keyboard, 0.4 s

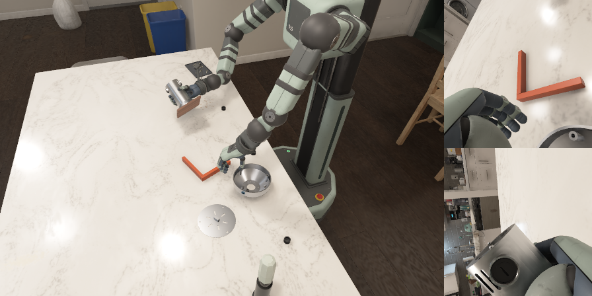R -194 709 1041, -42 -52 -74, -72 69 -7, 37, tips 13 14 103, 17 66 104, 3 62 104, -10 65 101. L 34 760 683, 13 99 -3, 97 -13 -22, 34, tips 13 -16 104, 18 -62 105, 3 -63 105, -10 -63 102. Base. Camera 1613, 0 70 71, 100 1 0

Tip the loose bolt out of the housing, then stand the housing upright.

R> a11 w23 k11 l9 x15
